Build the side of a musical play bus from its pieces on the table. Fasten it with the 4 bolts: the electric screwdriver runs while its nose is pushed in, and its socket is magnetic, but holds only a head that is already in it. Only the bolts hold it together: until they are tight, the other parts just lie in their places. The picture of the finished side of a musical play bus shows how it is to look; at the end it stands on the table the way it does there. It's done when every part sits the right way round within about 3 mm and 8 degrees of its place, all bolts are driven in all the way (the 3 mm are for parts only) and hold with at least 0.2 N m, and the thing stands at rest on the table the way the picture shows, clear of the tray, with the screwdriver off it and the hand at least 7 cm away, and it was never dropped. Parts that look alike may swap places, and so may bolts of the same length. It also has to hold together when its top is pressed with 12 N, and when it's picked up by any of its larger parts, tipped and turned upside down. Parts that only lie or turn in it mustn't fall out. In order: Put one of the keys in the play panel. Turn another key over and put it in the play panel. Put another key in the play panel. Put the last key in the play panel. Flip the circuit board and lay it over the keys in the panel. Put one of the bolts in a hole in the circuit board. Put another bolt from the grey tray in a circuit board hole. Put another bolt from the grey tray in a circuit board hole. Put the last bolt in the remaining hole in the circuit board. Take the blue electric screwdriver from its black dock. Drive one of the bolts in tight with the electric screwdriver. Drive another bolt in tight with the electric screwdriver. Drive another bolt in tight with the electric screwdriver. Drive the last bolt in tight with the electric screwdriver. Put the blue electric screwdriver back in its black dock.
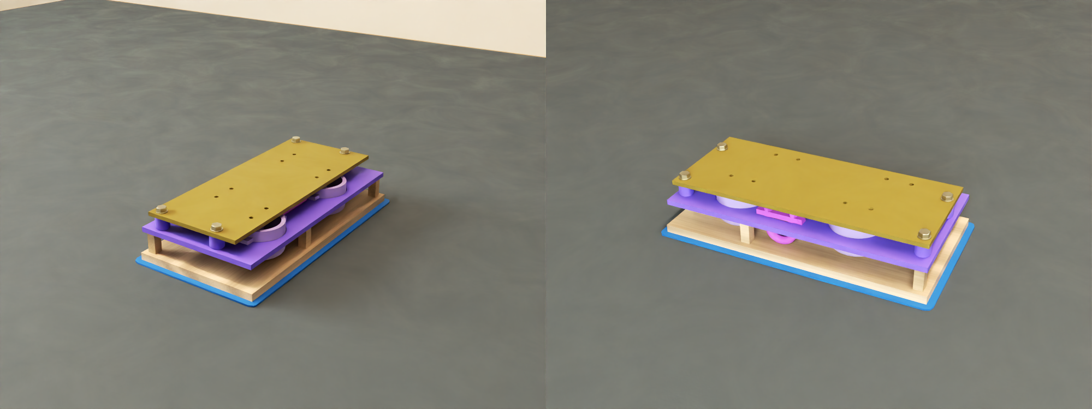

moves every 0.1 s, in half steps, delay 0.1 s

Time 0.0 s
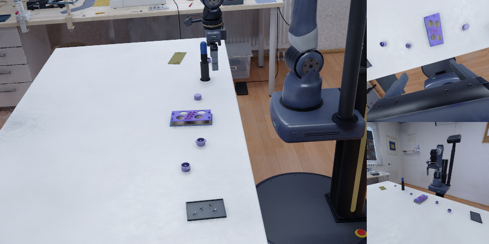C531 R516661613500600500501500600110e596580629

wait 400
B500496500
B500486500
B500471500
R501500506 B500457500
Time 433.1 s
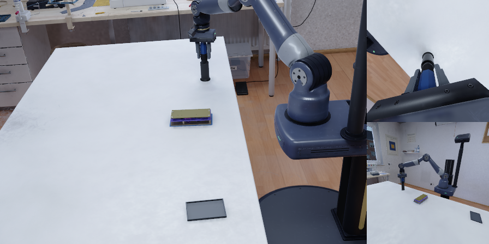C531 R510702723501600500405501530041e557613660

hold
hold
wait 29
R500494498
R500484498
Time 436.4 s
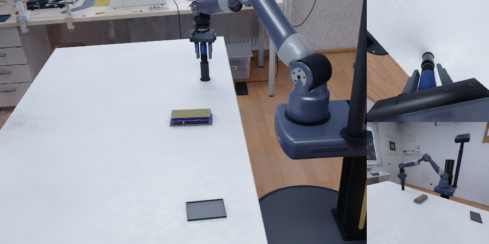C531 R510702723501600500405501530046e557613660

R500470498
R500456498
R500440498
R503428497
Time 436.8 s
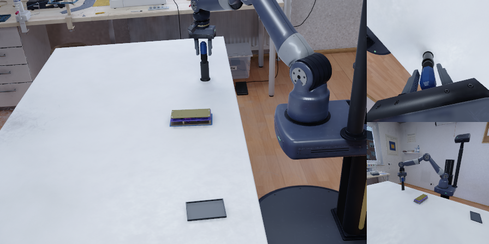C531 R510696723501600500405501530046e558611659

R503430497
R500436498
R499452498
R500466498
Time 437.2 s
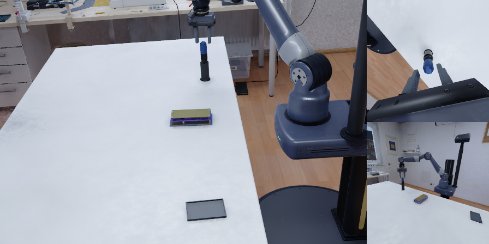C531 R510681723501600500405501530046e559608656

R500480498
hold
hold
hold
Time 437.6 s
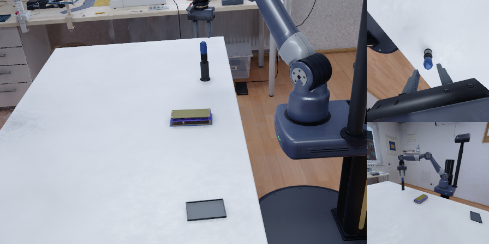C531 R510676723501600500405501530046e560607656

hold
hold
hold
hold
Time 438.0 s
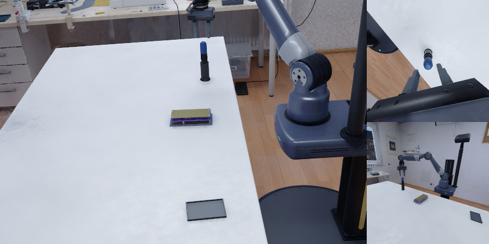C531 R510676723501600500405501530046e560607656

hold
hold
hold
hold
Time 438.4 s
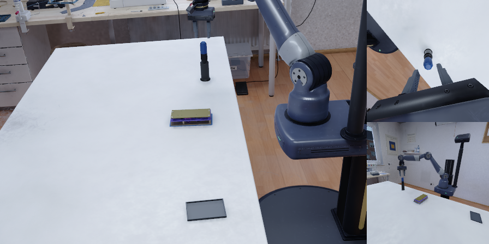C531 R510676723501600500405501530046e560607656

done
